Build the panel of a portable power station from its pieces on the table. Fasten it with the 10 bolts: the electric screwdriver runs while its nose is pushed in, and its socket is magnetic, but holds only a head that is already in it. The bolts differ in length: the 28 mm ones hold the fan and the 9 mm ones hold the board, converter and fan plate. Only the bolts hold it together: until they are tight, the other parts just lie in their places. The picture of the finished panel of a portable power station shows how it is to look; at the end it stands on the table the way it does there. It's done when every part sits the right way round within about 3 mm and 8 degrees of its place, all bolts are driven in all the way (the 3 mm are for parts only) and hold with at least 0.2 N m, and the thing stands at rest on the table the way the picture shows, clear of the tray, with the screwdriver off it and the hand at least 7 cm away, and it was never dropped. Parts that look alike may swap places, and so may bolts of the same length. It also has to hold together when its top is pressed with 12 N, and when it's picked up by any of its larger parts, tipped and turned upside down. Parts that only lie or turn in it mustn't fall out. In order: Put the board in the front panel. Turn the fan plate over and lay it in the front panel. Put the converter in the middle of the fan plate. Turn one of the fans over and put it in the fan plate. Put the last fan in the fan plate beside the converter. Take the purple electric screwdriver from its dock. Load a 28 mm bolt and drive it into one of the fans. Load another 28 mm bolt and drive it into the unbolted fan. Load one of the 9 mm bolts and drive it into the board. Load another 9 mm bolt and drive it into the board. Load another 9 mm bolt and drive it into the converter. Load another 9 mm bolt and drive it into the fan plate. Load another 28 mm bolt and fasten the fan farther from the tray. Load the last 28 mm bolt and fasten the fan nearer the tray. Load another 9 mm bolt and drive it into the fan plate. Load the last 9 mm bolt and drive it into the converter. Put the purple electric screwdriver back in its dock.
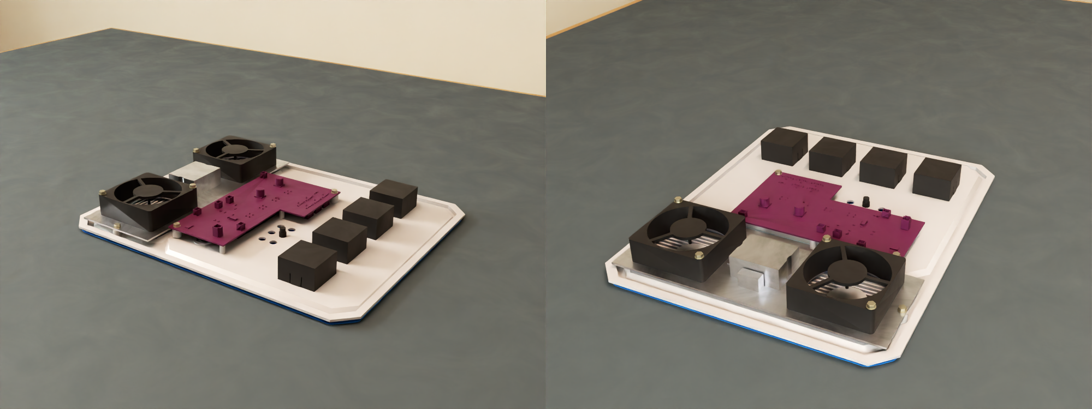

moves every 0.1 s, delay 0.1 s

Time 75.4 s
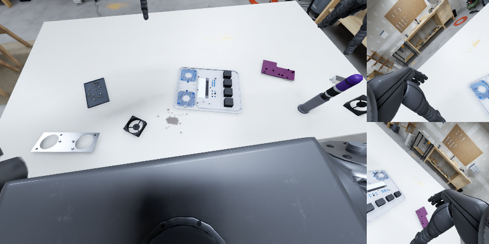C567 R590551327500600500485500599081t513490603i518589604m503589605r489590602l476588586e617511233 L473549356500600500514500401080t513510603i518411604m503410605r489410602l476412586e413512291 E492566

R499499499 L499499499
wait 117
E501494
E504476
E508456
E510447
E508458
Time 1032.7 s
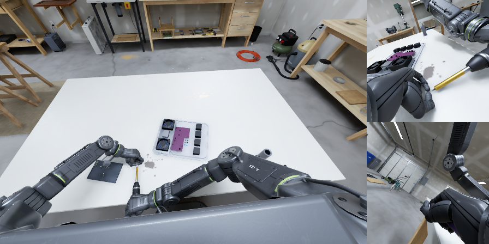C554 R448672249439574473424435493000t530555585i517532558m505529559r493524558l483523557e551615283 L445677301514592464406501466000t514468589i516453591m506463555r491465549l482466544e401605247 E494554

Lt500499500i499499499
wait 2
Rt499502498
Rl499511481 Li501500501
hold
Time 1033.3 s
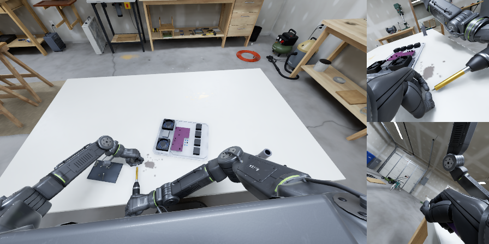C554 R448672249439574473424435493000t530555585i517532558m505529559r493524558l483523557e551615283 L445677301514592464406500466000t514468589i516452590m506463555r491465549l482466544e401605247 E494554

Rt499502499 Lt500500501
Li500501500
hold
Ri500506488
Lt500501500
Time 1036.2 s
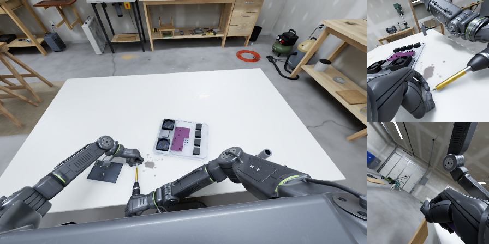C554 R448672248439574473424435492000t530555585i517532557m505529559r493524558l482523557e551615283 L445677301514592464406500466000t514469590i516452591m506463555r491465549l482466544e401605247 E494554

R514464486494507504500 L501485502t500502500i499498500m500500503r500500502l500500501
R515455495490512507500l499512480 L500483506m500500505l500500502
R513451505488515509500 L500482509t500501501m500500505r501502503l500500503
R507454514486517510500 L500481513m500500504r501502503
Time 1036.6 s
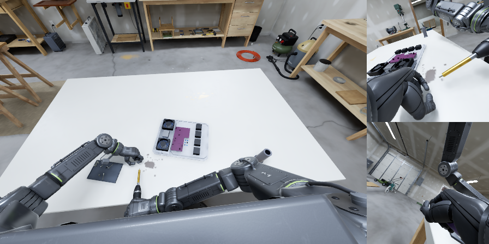C554 R452661244434570473427432503000t530555585i517532557m505529559r493524558l482523557e562620276 L445673302514592464406500466002t514471590i515450591m506464559r491465550l482466546e400603247 E494554

R500459520485517511500 L500481516i500499501r500501503l501502503
R494464524485518511500 L502480519502498500500m500500502r500500503l500501503
R491467526485518511500 L505481520503496501500l500500501
R491470527485518510500t499503499 L508483518505494501500l500500501
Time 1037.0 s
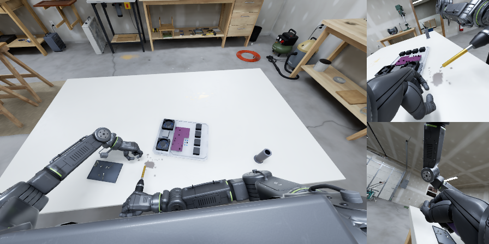C554 R451648250422558475437427527000t530555585i517532557m505529559r493524558l483523557e570623267 L445667307514592464406501465003t514472590i515449592m506464562r492467554l482467549e399602250 E494554

R491471529485518510500 L511486515507493501500r500499501
R493471531485518510500 L512490512508492501500
R494471533484519511500 L513493510508492501500
R496472535484519511500 L514494509508491501500
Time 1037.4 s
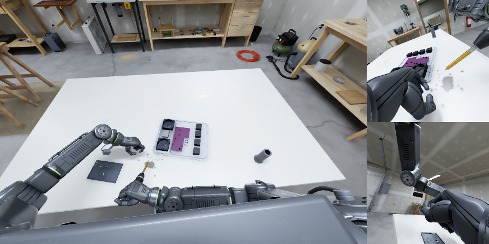C554 R448639260413546482452428550000t530555586i517532557m505529559r493524558l483523557e570626258 L448663312515595472409502458003t514472590i515449592m506464562r492466555l482467550e399601250 E494554

R498473536484519511500 L514494509508491501500
R501474538485519510500 L514494508508491501500
R503474539485518510500i499506489 L514494508508492501500
R505475541485519510500 L514494508508492501500
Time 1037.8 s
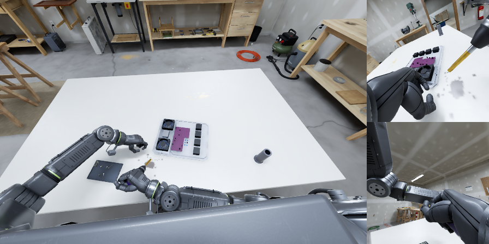C554 R446630272406533492471434569000t530555586i517532557m505529559r493524558l483523557e568628249 L452662316516597481413504450003t514472590i515449592m506464562r492466555l482467550e398601248 E494554

R506476542484518510500e479504466 L514494508508492501500
R508477544484519510500l499511481e478503470 L514494508507491501500
R510478544484519510500e480502482 L514495508507491501500
R512479544484519510500 L514495508508491502500
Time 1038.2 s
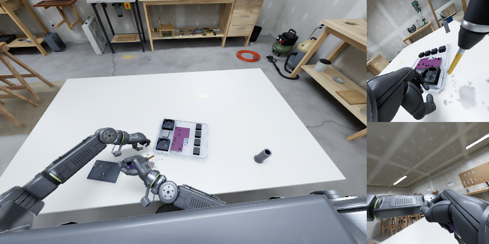C554 R448623285403523506492445583000t530555586i517532558m505529559r493524558l483523557e563630240 L456660319516598490418508443003t514472590i515449592m506464562r492466555l482467550e398602247 E494554

R514481545484519510500 L515495508508492502500e501501499
R516484545484518510500t499502498 L515494508508492501500
R518485545484518510500 L515494508508492501500
R520487545484518510500 L514495508507492501500
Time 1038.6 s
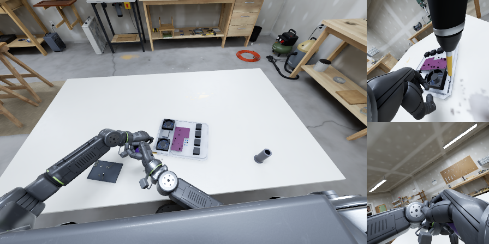C554 R452617300403515521514461591000t530555585i517532558m505529559r493524558l483523557e557630236 L460659322515599499423511437003t514472590i515449592m506464562r492466555l482467550e398602246 E494554

R521488545484518510500 L513495507507493501500
R523490545484519510500e484500509 L512497506507493501500
R524493544484518510500e490500518 L511499505506494501500
R522503538486516508500e496500522 L509503505505495501500
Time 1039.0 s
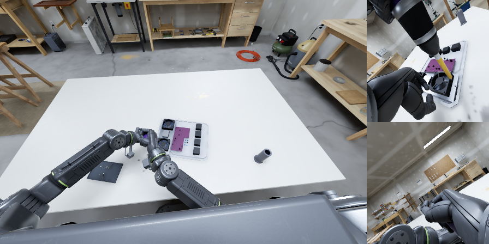C554 R459614315408509537535479591000t530555585i517532558m505529559r493524558l483523557e553630237 L463658325514599507428515432003t514472590i515449592m506464562r492466555l482467550e400604246 E494554

R518514529489512506500e501499521 L508505504504496500500
R512522519493508504500i500506488 L506508502503497500500
R507523509t498502500e502500507 L504509501
R503519503l498511481 L503508500
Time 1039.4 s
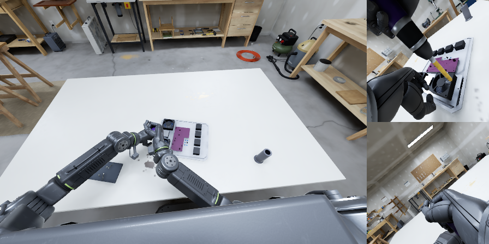C554 R464618324412508547547492588000t530555585i517532558m505529559r493524558l483523557e552629242 L465659326513598512431517430003t514472590i515449592m506464562r492466555l482467550e402607245 E494554

R501515500r498511486 L502507500
R501509499 L501505500
R501505499 L501503499
R501502499499500499500
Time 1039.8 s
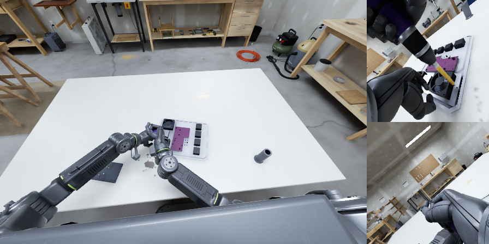C554 R464622325413507548548493588000t530555586i517532557m505529559r492524558l482523557e553629243 L466662327513598512431518429003t514472590i515449592m506464562r492466555l482467550e404608245 E494554

hold
Rt499502498l499511481
hold
Rr499511486
hold
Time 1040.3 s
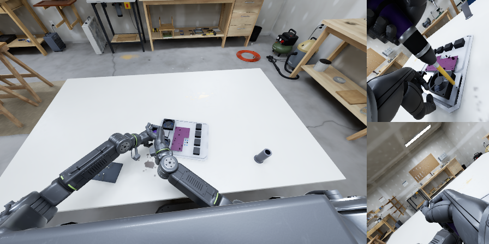C554 R464623325413508548548493588000t530555585i517532557m505529559r492524558l482523557e553629243 L466662327513598512431518429003t514472590i515449592m506464562r492466555l482467550e404608245 E494554

Rl500512481
Rl499511481
Rm499508484
hold
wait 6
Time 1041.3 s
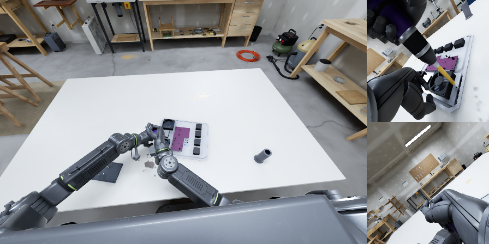C554 R464623325413508548548493588000t530555585i517532557m504529559r493524558l482523557e553629243 L466662327513598512431518429003t514472590i515449592m506464562r492466555l482467550e404608245 E494554

hold
Rm500508484
hold
hold
hold
hold
Ri501505488
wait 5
Ri500506489
hold
